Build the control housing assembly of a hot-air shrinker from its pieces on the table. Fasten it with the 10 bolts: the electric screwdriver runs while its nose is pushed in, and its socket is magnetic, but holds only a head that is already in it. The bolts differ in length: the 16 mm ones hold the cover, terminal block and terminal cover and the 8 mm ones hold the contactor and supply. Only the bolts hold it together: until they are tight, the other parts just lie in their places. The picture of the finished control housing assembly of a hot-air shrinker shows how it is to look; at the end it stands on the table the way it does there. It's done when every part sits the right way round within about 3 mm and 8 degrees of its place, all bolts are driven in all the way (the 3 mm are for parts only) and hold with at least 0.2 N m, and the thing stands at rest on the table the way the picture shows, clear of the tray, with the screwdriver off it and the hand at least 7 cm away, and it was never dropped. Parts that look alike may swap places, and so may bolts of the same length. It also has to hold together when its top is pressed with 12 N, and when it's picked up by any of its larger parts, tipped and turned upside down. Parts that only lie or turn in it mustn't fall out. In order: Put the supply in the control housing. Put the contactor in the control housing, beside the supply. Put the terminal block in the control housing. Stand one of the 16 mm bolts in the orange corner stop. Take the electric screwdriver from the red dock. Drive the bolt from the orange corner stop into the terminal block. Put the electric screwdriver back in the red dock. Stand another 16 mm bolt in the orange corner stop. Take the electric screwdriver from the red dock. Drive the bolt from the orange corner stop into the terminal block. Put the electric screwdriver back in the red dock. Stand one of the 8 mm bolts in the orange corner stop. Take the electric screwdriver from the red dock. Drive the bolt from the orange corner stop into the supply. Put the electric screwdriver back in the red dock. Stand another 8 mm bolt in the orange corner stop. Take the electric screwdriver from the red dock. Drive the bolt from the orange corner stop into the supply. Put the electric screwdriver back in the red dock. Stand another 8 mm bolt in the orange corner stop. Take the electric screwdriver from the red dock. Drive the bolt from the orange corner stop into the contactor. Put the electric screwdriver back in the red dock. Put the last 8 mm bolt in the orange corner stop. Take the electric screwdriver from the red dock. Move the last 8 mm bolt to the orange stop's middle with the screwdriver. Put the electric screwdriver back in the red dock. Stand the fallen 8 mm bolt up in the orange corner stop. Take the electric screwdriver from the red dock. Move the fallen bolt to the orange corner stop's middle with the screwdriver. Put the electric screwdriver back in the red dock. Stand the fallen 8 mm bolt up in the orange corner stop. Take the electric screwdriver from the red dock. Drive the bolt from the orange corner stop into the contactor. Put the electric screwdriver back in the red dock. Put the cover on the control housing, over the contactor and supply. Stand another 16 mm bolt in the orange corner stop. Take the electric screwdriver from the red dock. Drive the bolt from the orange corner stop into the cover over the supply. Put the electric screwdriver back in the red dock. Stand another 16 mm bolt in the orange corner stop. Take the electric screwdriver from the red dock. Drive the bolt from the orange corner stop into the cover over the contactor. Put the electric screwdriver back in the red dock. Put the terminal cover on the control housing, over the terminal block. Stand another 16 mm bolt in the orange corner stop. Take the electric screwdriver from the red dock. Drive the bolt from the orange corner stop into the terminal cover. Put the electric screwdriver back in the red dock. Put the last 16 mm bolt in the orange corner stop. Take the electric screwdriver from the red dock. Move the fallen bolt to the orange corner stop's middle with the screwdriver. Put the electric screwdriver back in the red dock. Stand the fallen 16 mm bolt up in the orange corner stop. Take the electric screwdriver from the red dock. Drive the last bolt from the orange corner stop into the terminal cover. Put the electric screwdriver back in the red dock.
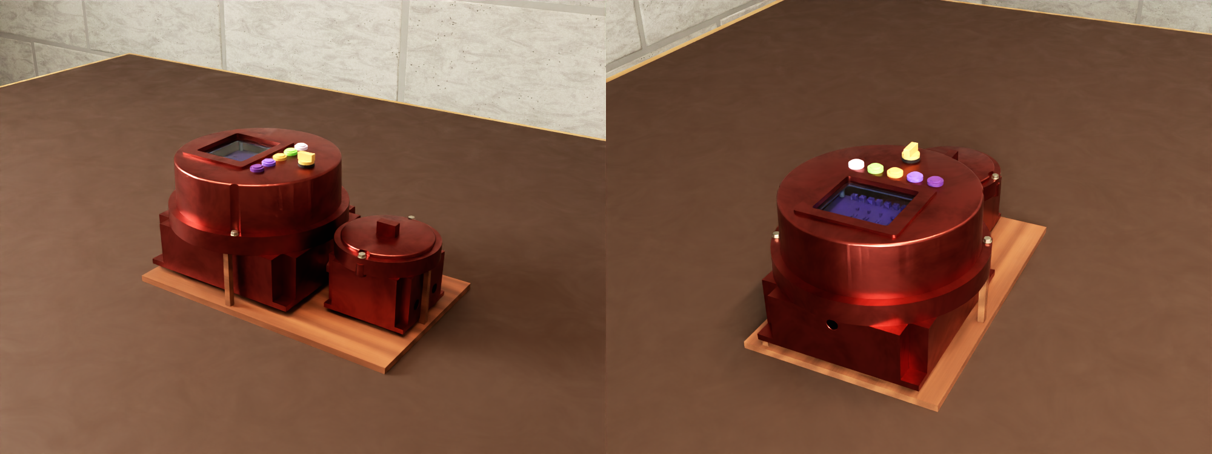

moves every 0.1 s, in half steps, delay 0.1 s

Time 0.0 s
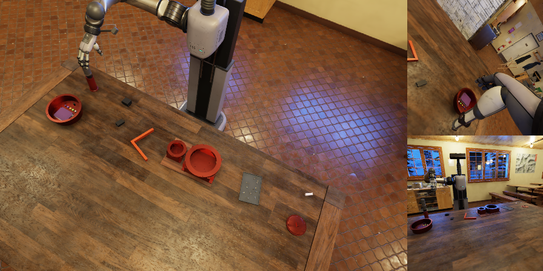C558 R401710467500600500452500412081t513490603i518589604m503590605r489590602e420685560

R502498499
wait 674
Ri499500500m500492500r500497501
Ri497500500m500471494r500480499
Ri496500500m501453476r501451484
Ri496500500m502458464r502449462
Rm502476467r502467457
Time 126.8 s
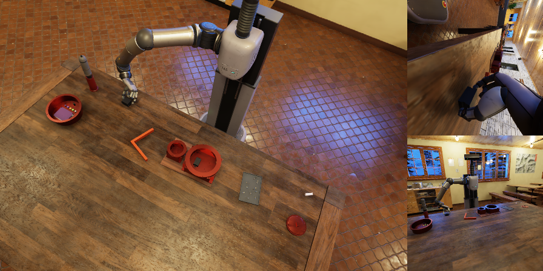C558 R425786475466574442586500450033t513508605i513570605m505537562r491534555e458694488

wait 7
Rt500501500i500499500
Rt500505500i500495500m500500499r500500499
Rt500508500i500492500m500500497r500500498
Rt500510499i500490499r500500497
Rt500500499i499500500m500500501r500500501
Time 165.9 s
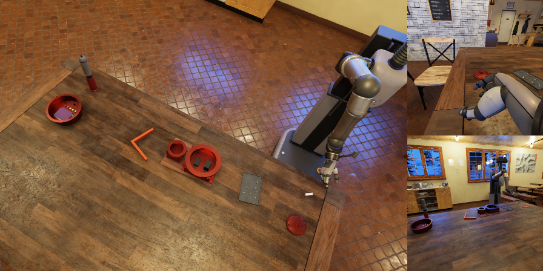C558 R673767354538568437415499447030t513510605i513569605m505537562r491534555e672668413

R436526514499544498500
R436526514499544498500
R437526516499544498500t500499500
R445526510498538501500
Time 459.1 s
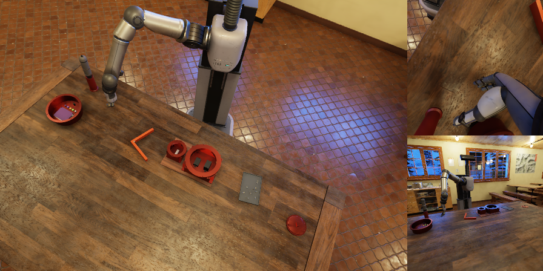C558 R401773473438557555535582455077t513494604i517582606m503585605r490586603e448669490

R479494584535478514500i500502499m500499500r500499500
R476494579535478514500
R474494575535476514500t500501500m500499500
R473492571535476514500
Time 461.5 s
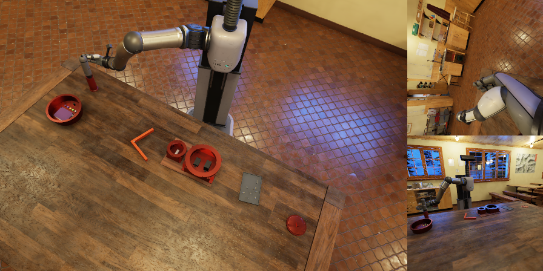C558 R367753518404476483472561574067t512500604i517579607m503580605r490582602e446690477

R492480505531470512500
R495484503531470512500
R499486503530470510500
R503490501530470510500
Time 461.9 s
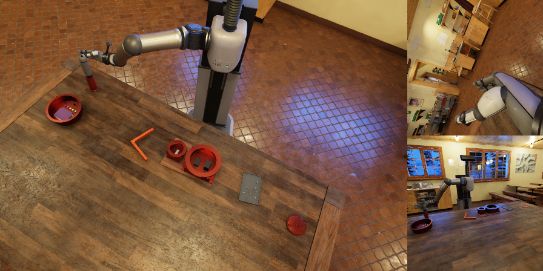C558 R365750519411475461454544577070t512498605i517580607m503580605r490582602e445695479

R506490499529470508500
R508494497529468508500
R510494496529468508500
R513498494529466508500
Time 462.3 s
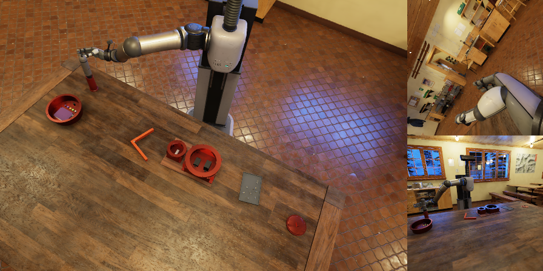C558 R366749518422480441438528573070t512498605i517580607m503580605r490582602e444700481

R515500493529466505500
R516502488528466504500
R517504485526466505500
R516504483526466505500
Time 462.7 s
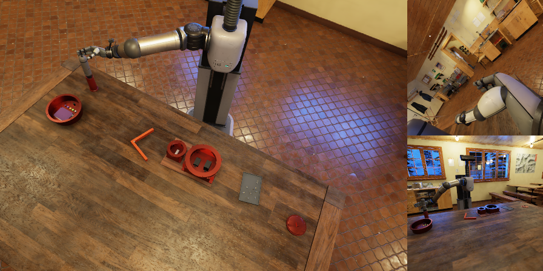C558 R369749516436490423423513562070t512498605i517580607m503580605r490582602e443705484

R516504483525466503500
R516506481524464501500
R518508479524464501500
R519510477525464499500e502526511
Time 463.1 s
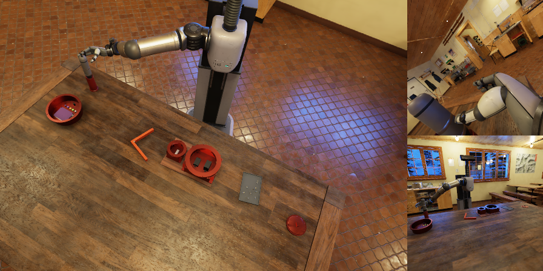C558 R372751512455502411411504545070t512498605i517580607m503580605r490582602e442709487

R519510477525464499500
R517510478522466498500
R516510481520470497500
R513508487514476496500
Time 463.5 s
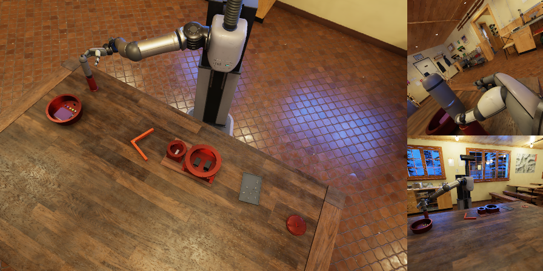C558 R375754508475516405403500525070t512498605i517580607m503580605r490582602e443713489

R511504488511482498500
hold
hold
hold
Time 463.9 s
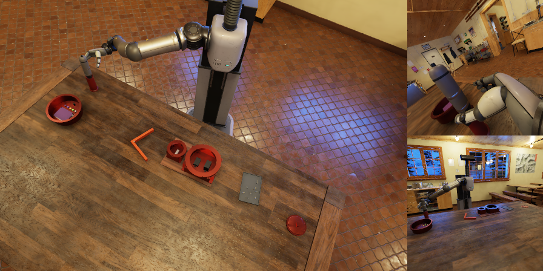C558 R377755506485522404401500515070t512498605i517580607m503580605r490582602e443714490

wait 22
R502498487
R501498476
R499498456
R496498444499500503500
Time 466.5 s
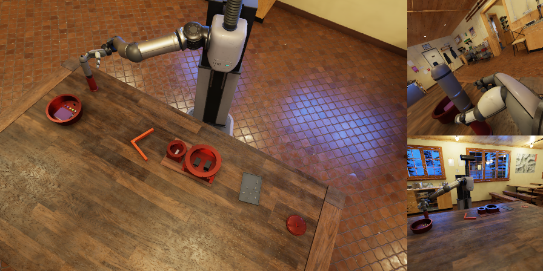C558 R377755504485522404401500515070t512498605i517580607m503580605r490582602e443714488

R495498439
R497498443
R498496447e514500465
R497496450
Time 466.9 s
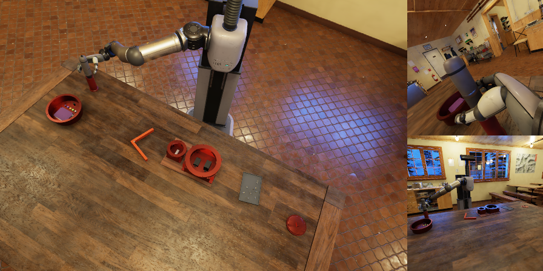C558 R376755493485522404401499515070t512498605i517580607m503580605r490582602e445713482

R498498454
R497498462
R500498477
hold
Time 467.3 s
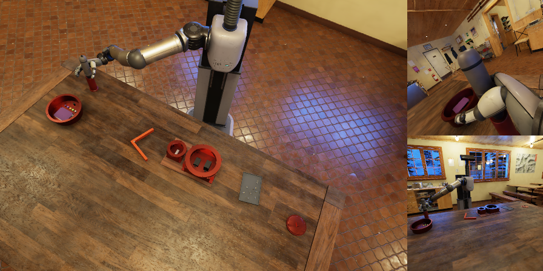C558 R375755486485522404401499515070t512498605i517580607m503580605r490582602e447713477

hold
Rt500503500m500496501r500498500
Rt500511500i500496499m500488501r500489500
Rt500511500m500488500
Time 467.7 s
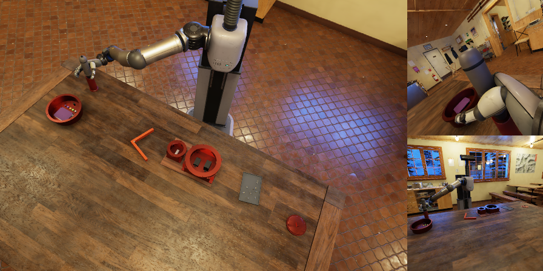C558 R374755485485522404401499515067t512499605i517580607m503578605r490581602e448712476

Rt500509500m500495500r500490500
Rt500503500i501494499m500497500
Rt500499500i501500500m500499500
Rt501507499i500499500m500496499
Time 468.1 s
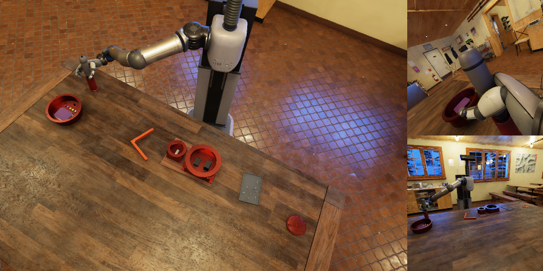C558 R375755485485522404401499515049t512509605i518573606m503569606r490569602e448712476

Rt501520497i499493500m500493499
Rt502531493i499485499m500491498
Rt500495500i500496499m500502500
Rt499485502
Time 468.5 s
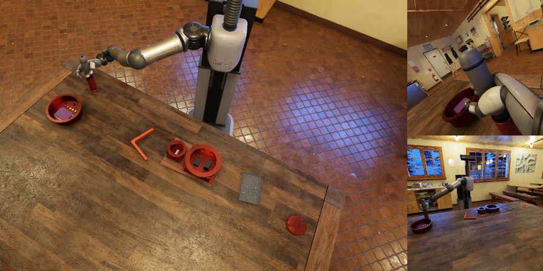C558 R375755485485522404401499515020t514530601i517564606m503561604r490569603e448712476

hold
hold
hold
Rt500504500i500496500m500497500r499497500
Rt501506500i500498500m500499500r499495500
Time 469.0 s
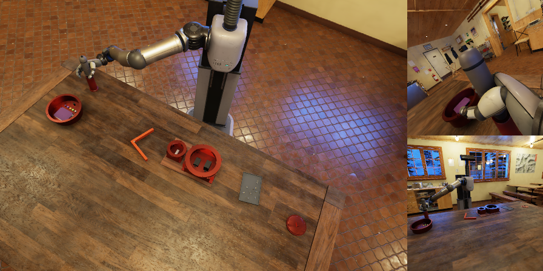C558 R374755485485522404401499515044t512511604i517568605m503568605r490569603e448712476

Rt501516498i500493500m500497500
Rt502525493i500487498m500493499
Rt502525492i500485497m500492498r500495500
Rt502519493i500487497m500491498
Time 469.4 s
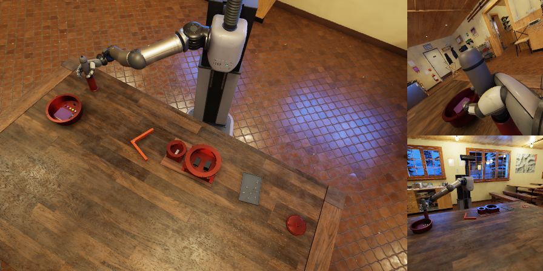C558 R374755485485522404401499515024t513526603i517561605m503564605r489564603e448712476

Rt500506499i500493499m500494500r500494500
Rm500495500
Rt499498502r500494500
Rt500503499i500496499m500497499
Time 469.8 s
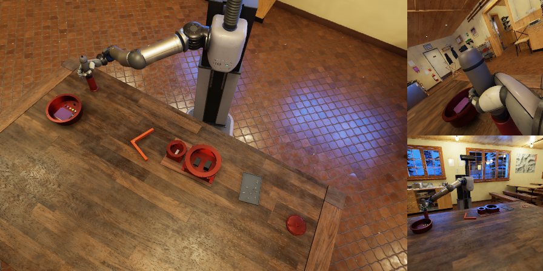C558 R374755485485522404401499515000t514541598i517550603m503555604r489558603e448712476

Rt501506497i500495498
Rt502512494i500492497m500496499
hold
Rt502512494i499488496m500494499r500496500
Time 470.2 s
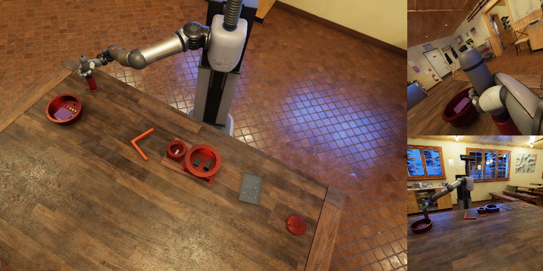C558 R374755485485522404401499515000t514543598i518549603m503552603r489554603e448712476

Ri499487495r500495500
Rt502511494i499486494m500496499
Rt502513493i499486494m500496499r500496500
hold
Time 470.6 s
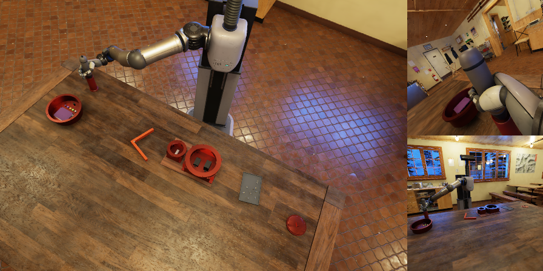C558 R375755485485522404401499515000t514544598i518548603m503546602r489549603e448712476

Rt503513493i499486494
Rt503514493i500485494
Rr501496498
Rm501497500r501495498
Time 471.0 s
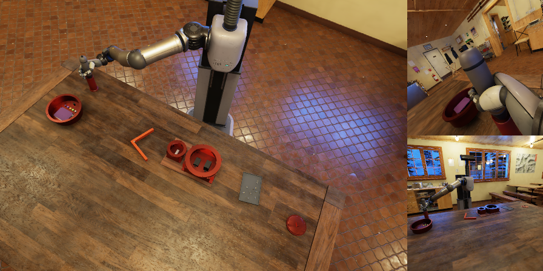C558 R375755485485522404401499515000t514544598i519547603m503545602r489547603e448712476

Rt503515492i496487494r501495498
Rm500497499r500498499
R500492500t503511495i496490496m500498499r500500501
R500480500t504509497i498491497m500499500r500501501
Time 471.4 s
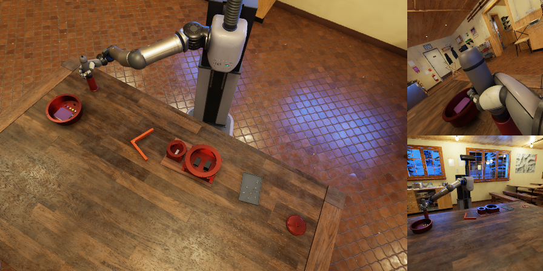C558 R375755485485522404401499515000t513544598i519546603m504544603r490543601e448712476

R501460497t504507497i499492497m500501500r500501501
R503440498t504506498i500492497
R505424497t504505498m500501500
R504416500t504504499i500492497e508474479
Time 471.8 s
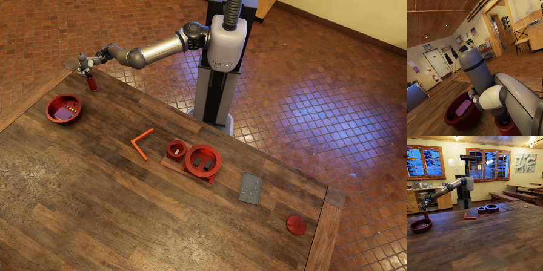C558 R374749485485522404401499515000t513544599i517548604m503545603r490545602e448710474

R503416501t504503499i499493497
R503418501m500501500
R503428501t504503499r500501500
R503442501e501466497
